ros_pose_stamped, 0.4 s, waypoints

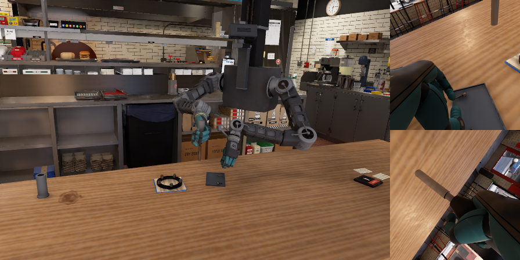R 721 109 252, 96 -3 -26, -7 92 -38, 0, tips 37 65 102, 20 36 71, 5 37 70, -9 33 65. L 503 139 71, 19 -27 -94, -74 -67 5, 4, tips 18 -33 107, 18 -61 108, 6 -43 74, -10 -40 66. Base. Camera 1647 820 623, -77 -58 -27, -61 79 3
right_pose: {position: {x: 0.7207, y: 0.1085, z: 0.2516}, orientation: {x: -0.148, y: 0.780, z: -0.132, w: 0.593}}
right_gripper: {position: 0.0000}
right_thumb: {thumb_x: 0.0372, thumb_y: 0.0648, thumb_z: 0.1021}
right_index: {index_x: 0.0199, index_y: 0.0359, index_z: 0.0708}
right_middle: {middle_x: 0.0054, middle_y: 0.0371, middle_z: 0.0698}
right_ring: {ring_x: -0.0094, ring_y: 0.0334, ring_z: 0.0654}
left_pose: {position: {x: 0.5028, y: 0.1393, z: 0.0709}, orientation: {x: 0.904, y: -0.394, z: 0.142, w: 0.090}}
left_gripper: {position: 0.0044}
left_thumb: {thumb_x: 0.0177, thumb_y: -0.0327, thumb_z: 0.1066}
left_index: {index_x: 0.0183, index_y: -0.0609, index_z: 0.1079}
left_middle: {middle_x: 0.0061, middle_y: -0.0433, middle_z: 0.0740}
left_ring: {ring_x: -0.0097, ring_y: -0.0402, ring_z: 0.0658}
base: {forward: 0.0000, left: 0.0000, turn_left: 0.000}

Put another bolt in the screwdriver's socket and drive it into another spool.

right_pose: {position: {x: 0.7206, y: 0.1086, z: 0.2520}, orientation: {x: -0.148, y: 0.782, z: -0.131, w: 0.591}}
right_thumb: {thumb_x: 0.0340, thumb_y: 0.0741, thumb_z: 0.0965}
right_index: {index_x: 0.0216, index_y: 0.0449, index_z: 0.0548}
right_middle: {middle_x: 0.0070, middle_y: 0.0431, middle_z: 0.0498}
right_ring: {ring_x: -0.0095, ring_y: 0.0415, ring_z: 0.0456}
left_pose: {position: {x: 0.4754, y: 0.1251, z: 0.0202}, orientation: {x: 0.955, y: -0.275, z: 0.105, w: 0.021}}
left_gripper: {position: 0.0042}
left_thumb: {thumb_x: 0.0177, thumb_y: -0.0326, thumb_z: 0.1066}
left_index: {index_x: 0.0181, index_y: -0.0605, index_z: 0.1075}
left_middle: {middle_x: 0.0058, middle_y: -0.0432, middle_z: 0.0744}
left_ring: {ring_x: -0.0097, ring_y: -0.0403, ring_z: 0.0658}
